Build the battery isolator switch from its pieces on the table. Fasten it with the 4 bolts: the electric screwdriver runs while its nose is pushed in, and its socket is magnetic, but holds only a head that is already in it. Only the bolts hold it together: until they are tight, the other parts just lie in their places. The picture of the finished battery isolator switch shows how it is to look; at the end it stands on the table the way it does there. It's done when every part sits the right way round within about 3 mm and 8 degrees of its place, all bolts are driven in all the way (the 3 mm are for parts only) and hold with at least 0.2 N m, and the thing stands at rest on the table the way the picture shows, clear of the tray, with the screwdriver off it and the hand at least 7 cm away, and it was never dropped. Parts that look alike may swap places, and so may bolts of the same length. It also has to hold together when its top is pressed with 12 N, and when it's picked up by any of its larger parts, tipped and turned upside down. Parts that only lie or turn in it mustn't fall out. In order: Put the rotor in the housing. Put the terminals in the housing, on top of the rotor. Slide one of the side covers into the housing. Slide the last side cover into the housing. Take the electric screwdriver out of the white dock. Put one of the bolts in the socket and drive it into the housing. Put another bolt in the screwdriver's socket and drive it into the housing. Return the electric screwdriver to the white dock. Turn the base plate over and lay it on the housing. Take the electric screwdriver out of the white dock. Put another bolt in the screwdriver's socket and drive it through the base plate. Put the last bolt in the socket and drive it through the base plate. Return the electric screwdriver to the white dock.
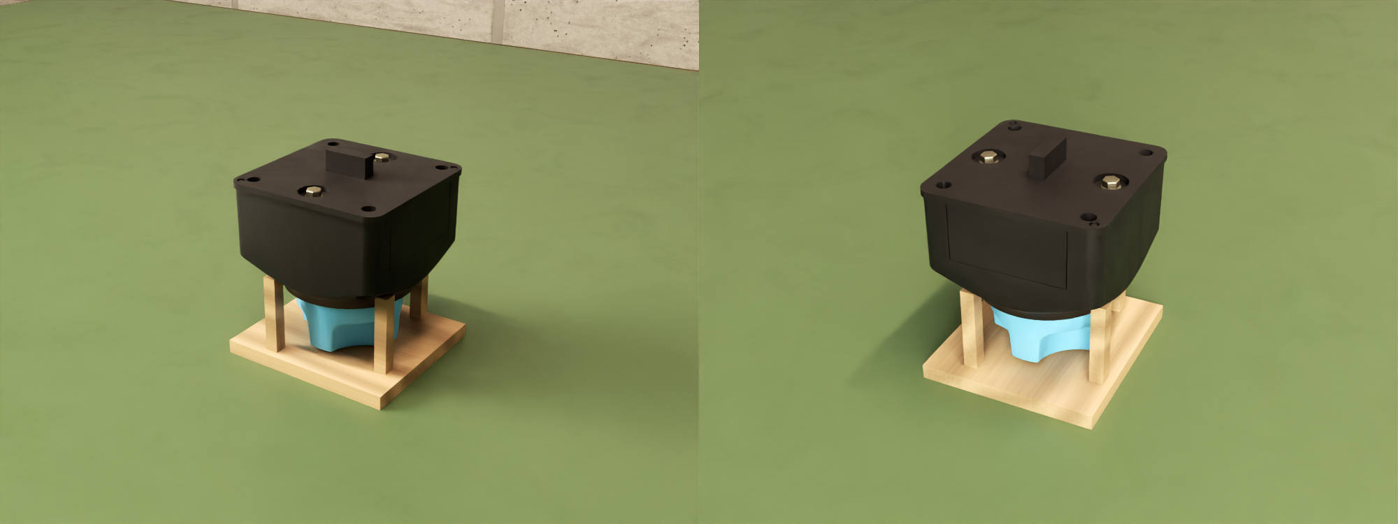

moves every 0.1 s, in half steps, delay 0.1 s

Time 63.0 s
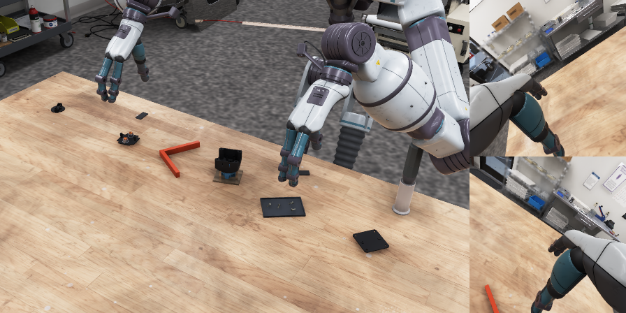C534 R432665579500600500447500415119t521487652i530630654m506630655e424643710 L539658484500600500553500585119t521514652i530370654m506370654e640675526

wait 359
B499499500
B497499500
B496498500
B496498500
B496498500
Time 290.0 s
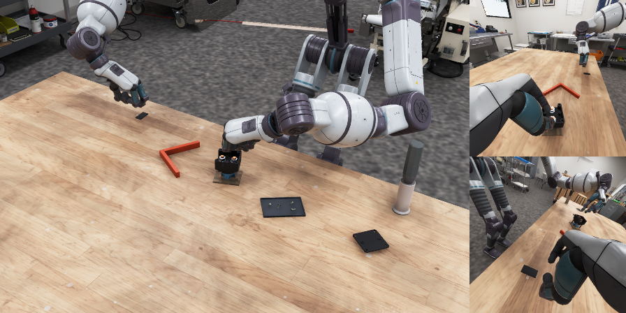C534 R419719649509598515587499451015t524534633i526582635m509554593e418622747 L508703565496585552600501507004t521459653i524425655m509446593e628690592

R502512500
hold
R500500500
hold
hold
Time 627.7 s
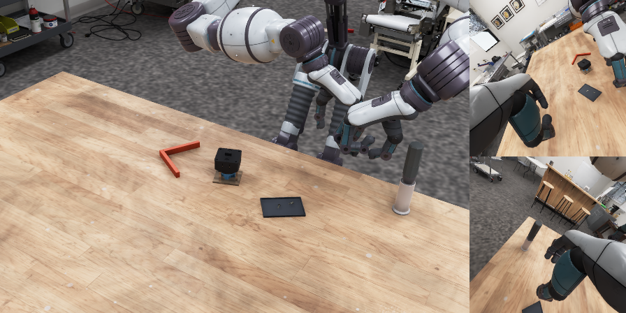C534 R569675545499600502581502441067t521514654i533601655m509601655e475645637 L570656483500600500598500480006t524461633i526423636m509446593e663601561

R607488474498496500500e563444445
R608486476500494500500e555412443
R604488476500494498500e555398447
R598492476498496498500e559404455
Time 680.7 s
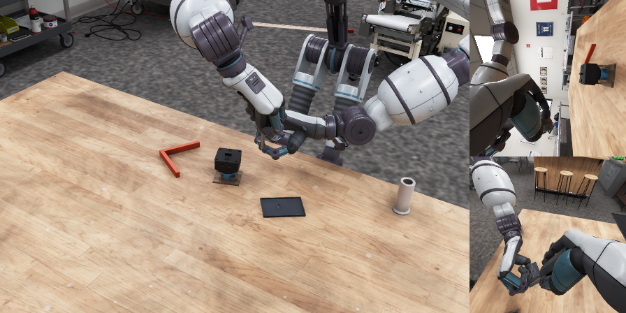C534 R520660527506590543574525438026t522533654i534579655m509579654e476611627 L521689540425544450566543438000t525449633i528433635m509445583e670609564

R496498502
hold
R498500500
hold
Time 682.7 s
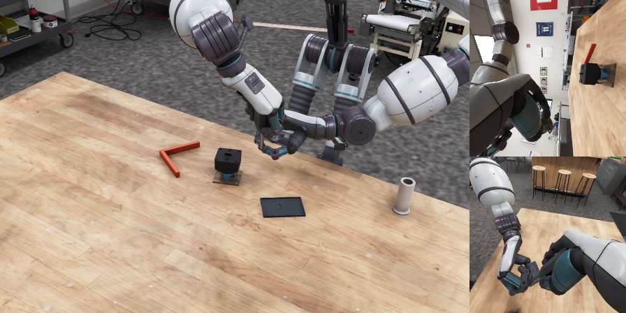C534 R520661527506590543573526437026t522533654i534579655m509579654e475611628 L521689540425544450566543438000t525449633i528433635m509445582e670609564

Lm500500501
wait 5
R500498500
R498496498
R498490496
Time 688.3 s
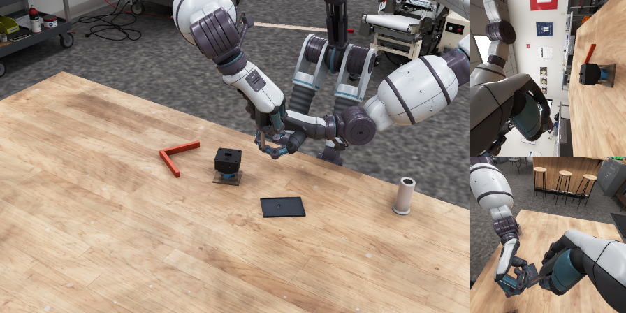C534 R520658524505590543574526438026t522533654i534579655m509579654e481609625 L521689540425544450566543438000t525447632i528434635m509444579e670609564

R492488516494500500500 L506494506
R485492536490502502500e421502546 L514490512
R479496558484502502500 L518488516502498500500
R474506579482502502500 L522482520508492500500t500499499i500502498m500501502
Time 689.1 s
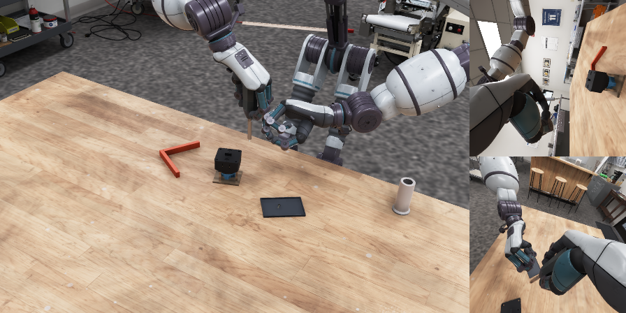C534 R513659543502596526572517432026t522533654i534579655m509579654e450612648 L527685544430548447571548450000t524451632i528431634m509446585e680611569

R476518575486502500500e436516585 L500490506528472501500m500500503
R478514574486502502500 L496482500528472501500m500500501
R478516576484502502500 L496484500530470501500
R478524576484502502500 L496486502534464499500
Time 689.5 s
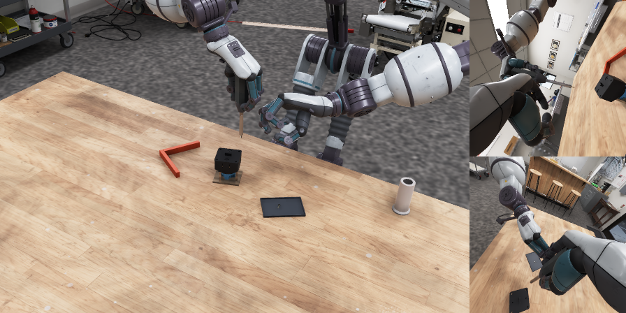C534 R508663559500599513570509429026t522533654i534579655m509578654e436615666 L527681544442560445579557479002t524458633i527426636m509446592e683613570

R478524574484502500500e454516589 L496482500538458499500
R479530564488502500500 L496480498542454499500
R481538552490502500500 L498480498542452499500e460460479
R489536530 L496478498542454499500
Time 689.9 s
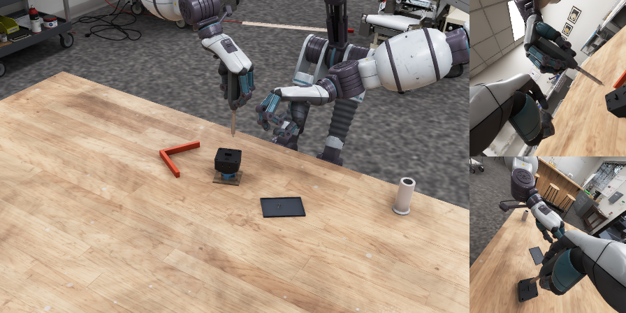C534 R503669573499600503569502427026t522533654i534579655m509578654e426619684 L527679544457575450579558519002t524458633i527426636m509446593e677607567

R494532514 L496480496542456499500e456460481
R500522502 L496480494542454501500
R500516500 L498480494542452501500e452462483
R500506500 L498480496544452499500
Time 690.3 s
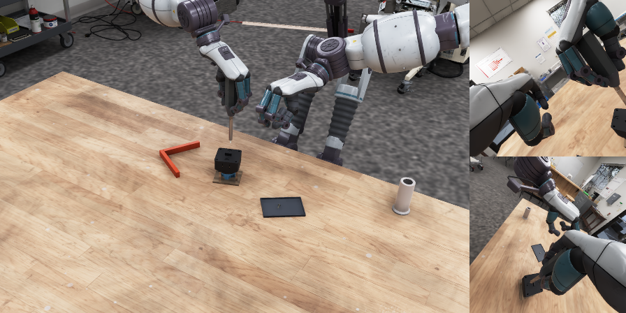C534 R502675576499600501569501427026t522533654i534578655m509578654e425623690 L527676544469587461569548554002t524458633i527426636m509446593e669600563

R500500500 L496478496544454499500
L496482496538458499500
L498484496530466499500
L500488494522474500500e476480497
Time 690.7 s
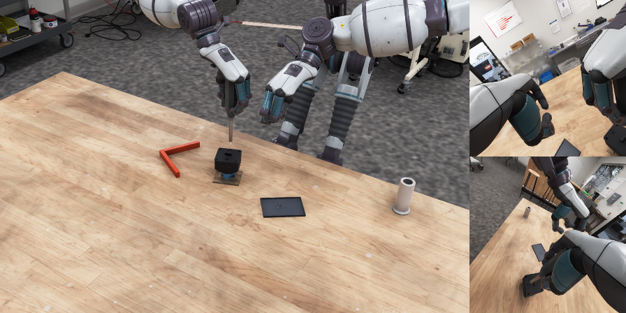C534 R502676576499600501569501427026t522533654i534578655m509578654e425623690 L527672544479596483544525586002t524458633i527426636m509446593e661594561

L500492496516484500500
R500496500498500502500 L500494498508492500500
hold
hold
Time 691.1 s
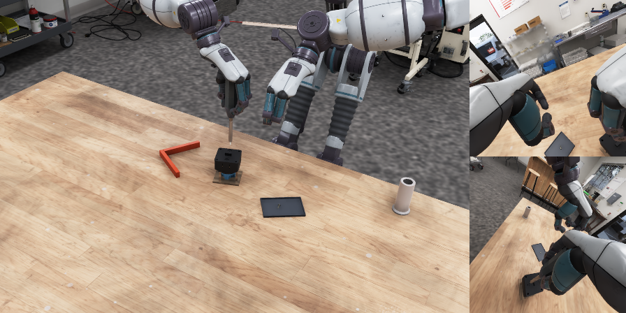C534 R502677576499600501569502427026t522533654i534578655m509578654e425622690 L527671544480598491535516592002t524458633i527426636m509446593e658591561

hold
hold
hold
hold
hold
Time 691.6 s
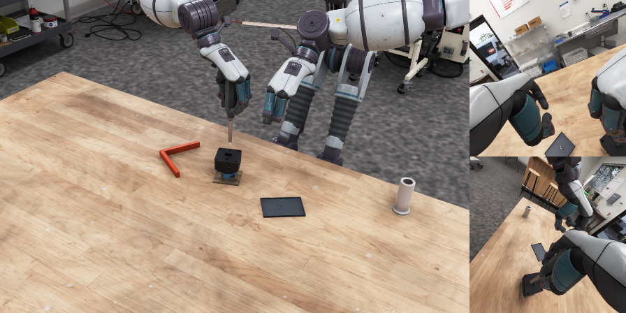C534 R502676576499600501569501427026t522533654i534578655m509578654e425622690 L527671544480598490535516592002t524458633i527426636m509446593e658591560

hold
hold
hold
hold
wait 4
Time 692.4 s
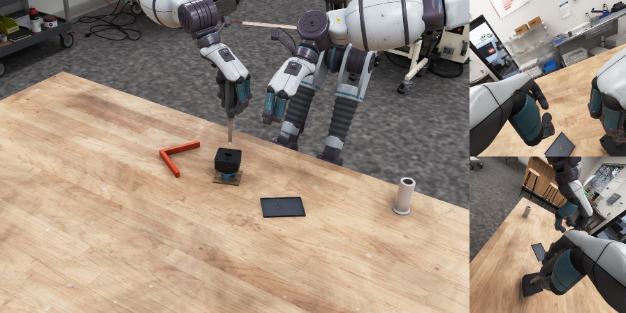C534 R502676576499600501569501427026t522533654i534578655m509578654e425622690 L527671544480598490535516592002t524458633i527426636m509446593e658591560

hold
hold
hold
hold
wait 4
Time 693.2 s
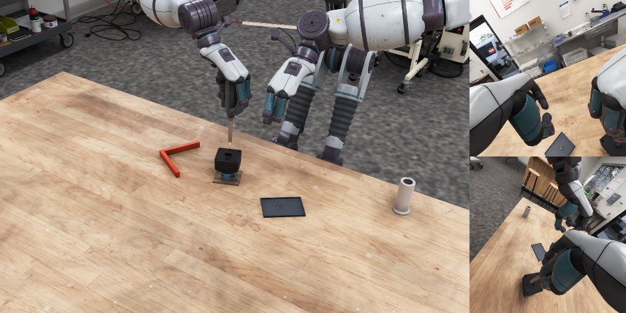C534 R502676576499600501569501427026t522533654i534578655m509578654e425622690 L527671544480598490535516592002t524458633i527426636m509446593e658591560

hold
Rm498485493
hold
hold
Rm500486494
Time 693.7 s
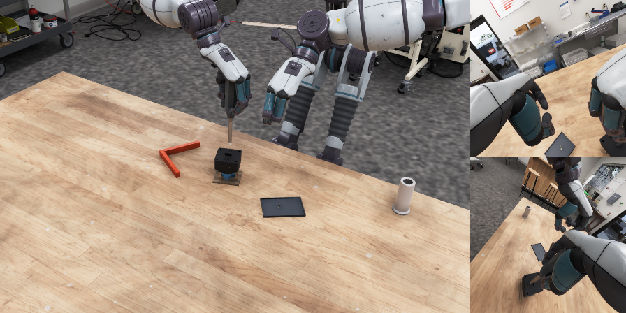C534 R502676576499600501569501427026t522533654i534579655m507578654e425622690 L527671544480598490535516592002t524458633i527426636m509446593e658591560

Rt503532489
hold
hold
hold
hold
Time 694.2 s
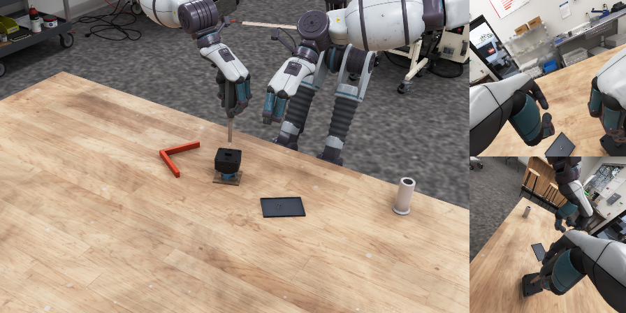C534 R502676576499600501569501427026t522533653i534579655m508578654e425622690 L527671544480598490535516592002t524458633i527426636m509446593e658591560

hold
hold
hold
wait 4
Ri498482493
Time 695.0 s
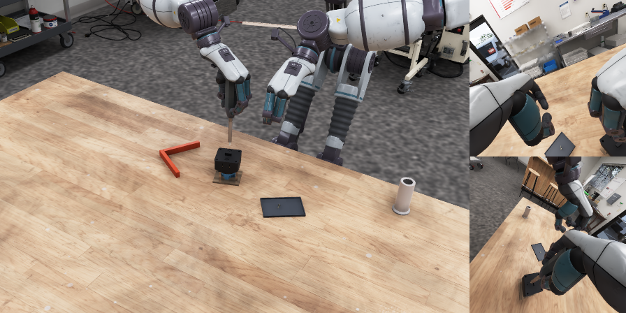C534 R502676576499600501569501427026t522533653i534579655m508578654e425622690 L527671544480598490535516592002t524458633i527426636m509446593e658591560

hold
hold
Ri497483494
hold
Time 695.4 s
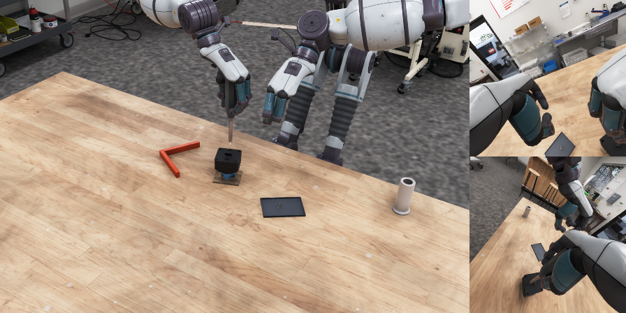C534 R502676576499600501569501427025t522533653i535578654m508578654e425622690 L527671544480598490535516592002t524458633i527426636m509446593e658591560

hold
hold
hold
hold
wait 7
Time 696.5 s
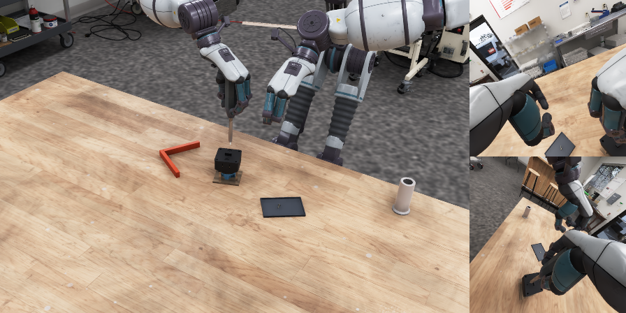C534 R502676576499600501569501427025t522533653i535578654m508578654e425622690 L527671544480598490535516592002t524458633i527426636m509446593e658591560

hold
hold
hold
hold
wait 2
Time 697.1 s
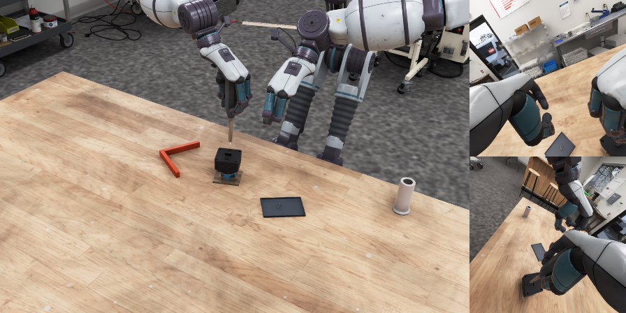C534 R502676576499600501569501427025t522533653i535578654m508578654e425622690 L527671544480598490535516592002t524458633i527426636m509446593e658591560

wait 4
R500502502
R500508502
R500514502
R500514502502500498500i496482493
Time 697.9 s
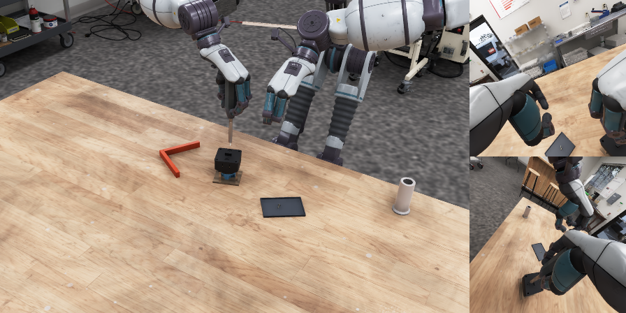C534 R502677576499600501569501427025t522533653i535578654m508578654e425623690 L527671544480598490535516592002t524458633i527426636m509446593e658591560

R500514502
R498510500500500500500
R500506500
R500504500
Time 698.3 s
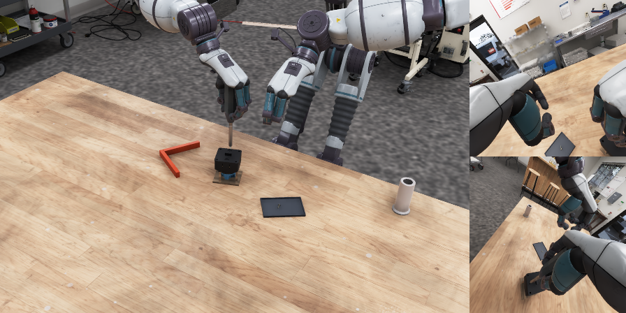C534 R502681576499600501569501427025t522533653i534578654m508578654e425625690 L527671544480598490535516592002t524458633i527426636m509446593e658591560

hold
hold
hold
Rt502532489
hold
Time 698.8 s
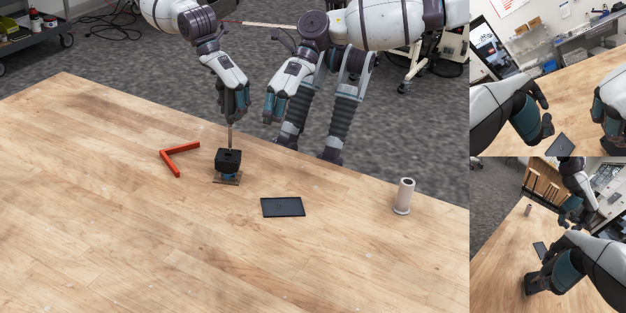C534 R502681576499600501569501427025t522533653i534578654m508578654e426625690 L527671544480598490535516592002t524458633i527426636m509446593e658591560

hold
hold
hold
hold
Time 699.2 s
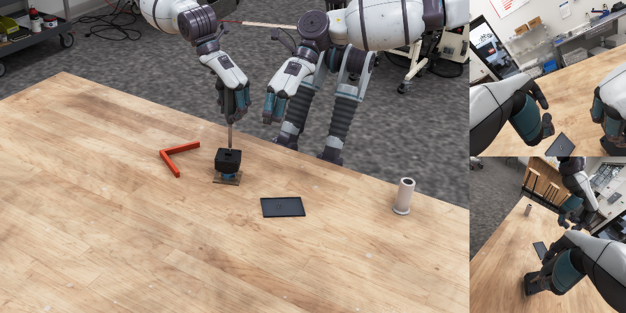C534 R502681576499600501569501427025t521533653i534578654m508578654e426625690 L527671544480598490535516592002t524458633i527426636m509446593e658591560

hold
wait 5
Rm500487495
hold
Rt503533489
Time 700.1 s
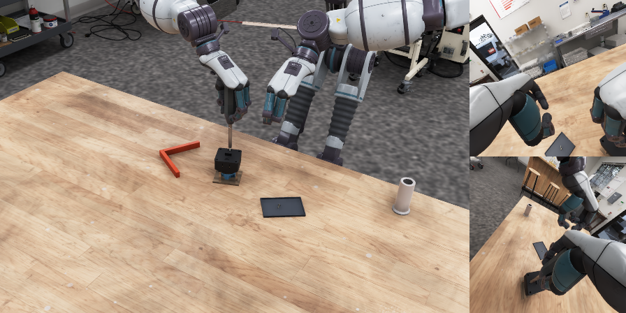C534 R502681576499600501569501427025t521533653i534578654m508578654e426625690 L527671544480598490535516592002t524458633i527426636m509446593e658591560

Rm500486494
hold
hold
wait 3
Rt504533489
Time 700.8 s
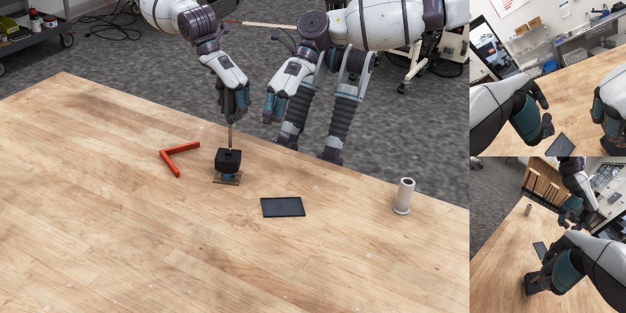C534 R502681576499600501569501427026t521533653i534578654m509579654e426625690 L527671544480598490535516592002t524458633i527426636m509446593e658591560

hold
hold
hold
hold
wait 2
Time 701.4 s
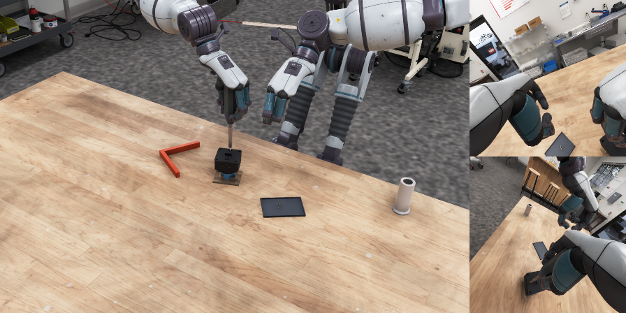C534 R502681576499600501569501427026t521533653i534578654m509578654e426625690 L527671544480598490535516592002t524458633i527426636m509446593e658591560

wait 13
Rt504533489
hold
hold
hold
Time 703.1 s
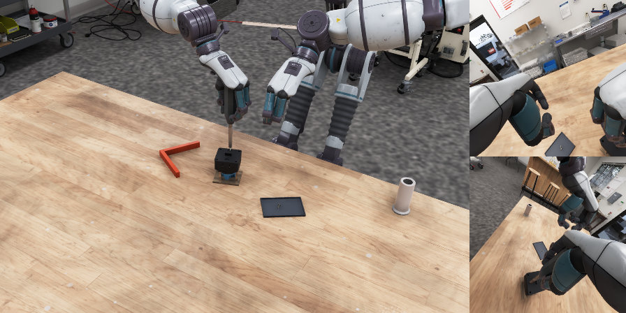C534 R502681576499600501569501427026t522533653i534578654m509578654e426625690 L527671544480598490535516592002t524458633i527426636m509446593e658591560

hold
hold
hold
hold
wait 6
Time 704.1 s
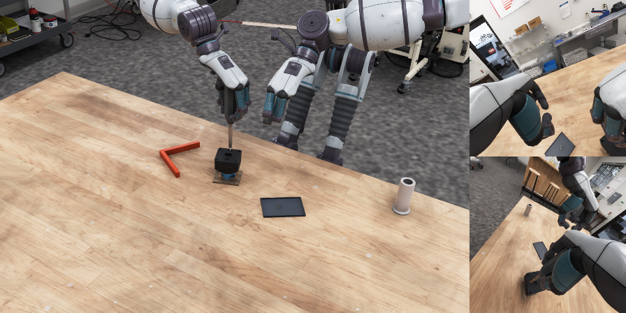C534 R502681576499600501569501427026t522533653i534578654m509578654e426625690 L527671544480598490535516592002t524458633i527426636m509446593e658591560

hold
hold
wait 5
R500500502
R500502500t505533489
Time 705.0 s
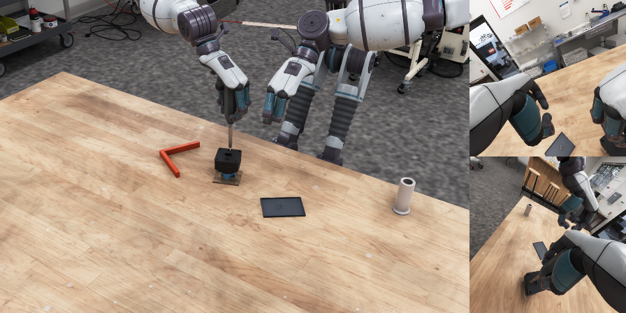C534 R502681576499600501569501427026t522533653i534578654m509578654e426625690 L527671544480598490535516592002t524458633i527426636m509446593e658591560

R500504500
R500504500
R500504502t504533489
R500502500
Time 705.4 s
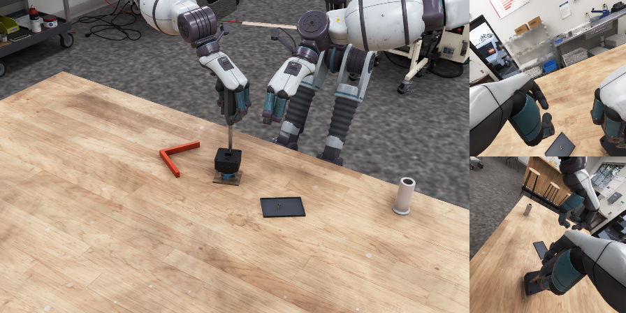C534 R502682576499600501569501427026t522533654i534578654m509578654e426626690 L527671544480598490535516592002t524458633i527426636m509446593e658591560

hold
R500502500
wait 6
Ri497482494
Rt503533489
R500502500
hold
hold
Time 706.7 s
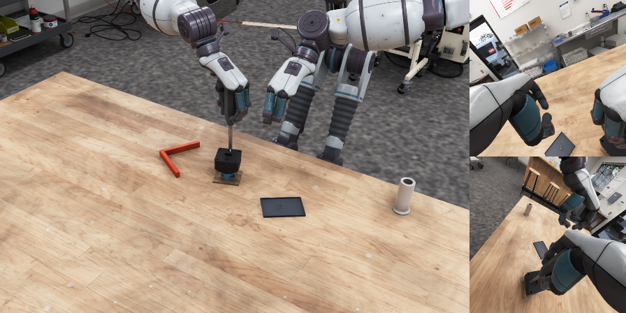C534 R502683576499600501569501427026t522533654i534578654m509578654e426626690 L527671544480598490535516592002t524458633i527426636m509446593e658591560

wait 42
Rm499487495
hold
hold
hold
hold
hold
hold
hold
hold
hold
hold
hold
R500500500
R500498500
R498498500
hold
R496498500
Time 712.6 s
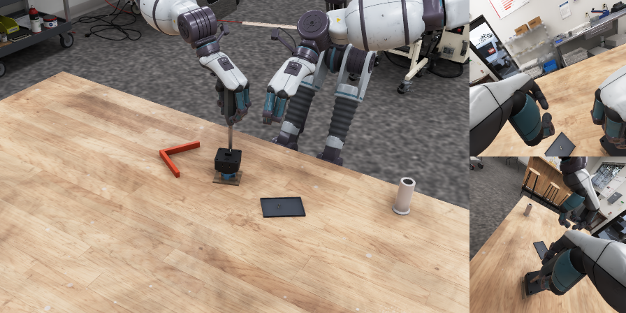C534 R502683576499600501569501427026t522533653i534578654m508578654e426626691 L527671544480598490535516592002t524458633i527426636m509446593e658591560

hold
R500500500
hold
R504498502
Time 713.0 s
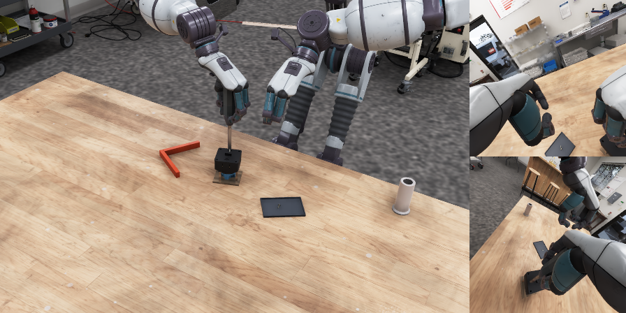C534 R501683576499600501569501427026t522533653i534578654m508578654e426626691 L527671544480598490535516592002t524458633i527426636m509446593e658591560

R502498500
hold
R500500500
Ri496481493
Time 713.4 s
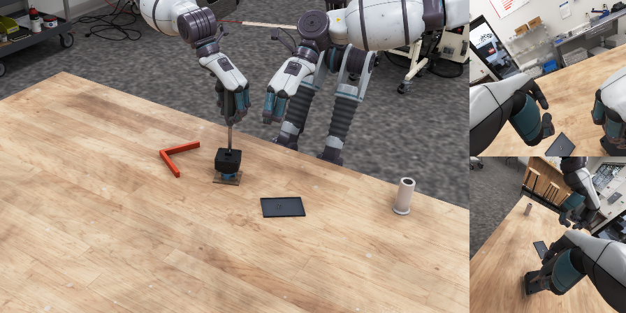C534 R501683576499600501569501427026t522533653i534578654m508578654e426626691 L527671544480598490535516592002t524458633i527426636m509446593e658591560

hold
hold
hold
Rt503533489
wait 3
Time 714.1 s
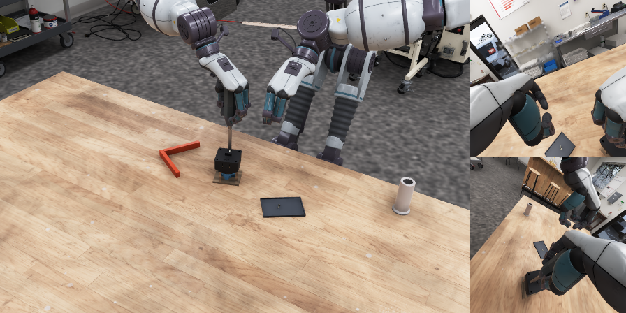C534 R501683576499600501569501427026t522533653i533579654m508578654e426626691 L527671544480598490535516592002t524458633i527426636m509446593e658591560

hold
hold
hold
Rt503533489
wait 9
Rt502533489
hold
hold
Rt503533489
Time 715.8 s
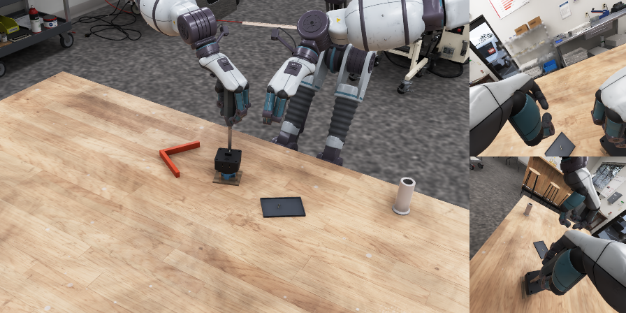C534 R501683576499600501569501427026t521533653i533579654m508579654e426626691 L527671544480598490535516592002t524458633i527426636m509446593e658591560

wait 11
Ri498482494m500486494
hold
hold
hold
hold
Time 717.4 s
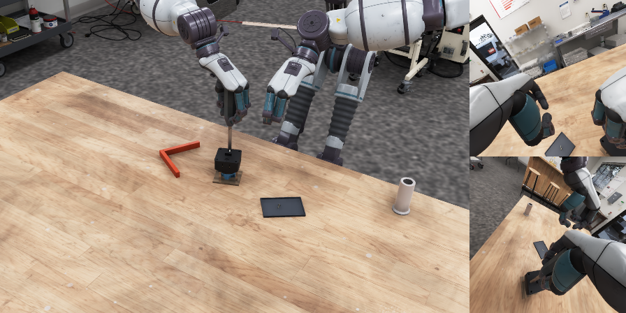C534 R501683576499600501569501427026t521533653i534578654m509579654e426626691 L527671544480598490535516592002t524458633i527426636m509446593e658591560

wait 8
Rt504533489
hold
hold
Ri497482493
